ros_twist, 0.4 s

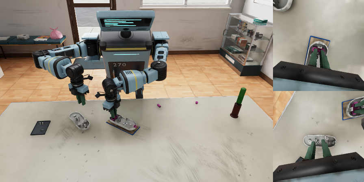R 470 -272 125, -1 2 -100, 57 82 1, 21. L 507 -84 53, -6 6 -100, -83 56 8, 11. Camera 1402 -4 785, -84 5 -54, 6 100 0

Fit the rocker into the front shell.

right_twist: {linear: {x: 0.000, y: 0.000, z: 0.000}, angular: {x: 0.00, y: 0.00, z: 0.00}}
right_gripper: {position: 0.021}
left_twist: {linear: {x: -0.002, y: -0.001, z: -0.006}, angular: {x: 0.00, y: 0.00, z: 0.00}}
left_gripper: {position: 0.000}
